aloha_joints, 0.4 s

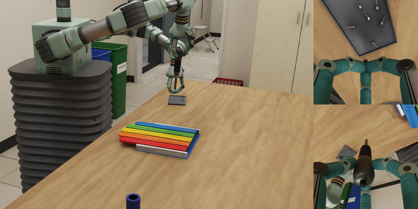R joints 114 6 -97 66 -90 103 18, 534 54 1087, -6 23 -97, -99 -17 2, 28, tips 0 -25 144, 18 10 143, -18 10 143. L joints 91 52 -107 95 -106 82 23, 503 289 821, -4 -16 -99, 99 10 -5, 0, tips 0 8 133, 6 -4 133, -7 -4 132. Torso joints 314. Base. Camera 621 -1565 1421, -10 94 -34, 99 12 2
[1.596, 0.899, -1.873, 1.651, -1.844, 1.431, 0.401, 0.00, 0.000, 0.008, 0.133, 0.006, -0.004, 0.133, -0.007, -0.004, 0.132, 1.983, 0.107, -1.696, 1.154, -1.566, 1.799, 0.311, 0.20, 0.000, -0.025, 0.144, 0.018, 0.010, 0.143, -0.018, 0.010, 0.143, 0.314, 0.000, 0.000, 0.000]

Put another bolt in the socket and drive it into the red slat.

[1.561, 0.959, -1.804, 1.749, -1.727, 1.211, -0.493, 0.00, 0.000, 0.004, 0.130, 0.001, 0.000, 0.129, -0.003, -0.001, 0.130, 1.976, 0.111, -1.695, 1.164, -1.568, 1.789, 0.320, 0.09, -0.001, -0.010, 0.137, 0.003, 0.003, 0.135, -0.001, -0.002, 0.133, 0.319, 0.000, 0.000, 0.000]
